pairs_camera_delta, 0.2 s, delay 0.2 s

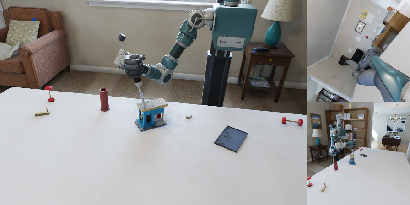R -23 -149 921, 86 9 -51, -50 40 -77, 0, tips 36 65 102, 20 41 66, 5 39 66, -10 34 66, -22 30 63. Base. Camera 662, 1 -86 -51

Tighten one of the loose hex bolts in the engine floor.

position x=+16 y=+9 z=-7 rotation rx=+2.5 ry=-2.1 rz=+3.5 thumb thumb_x=-1 thumb_y=+2 thumb_z=-1 index index_x=+0 index_y=+5 index_z=-11 middle middle_x=+1 middle_y=+5 middle_z=-12 ring ring_x=-1 ring_y=+5 ring_z=-19 little little_x=+0 little_y=+10 little_z=-19
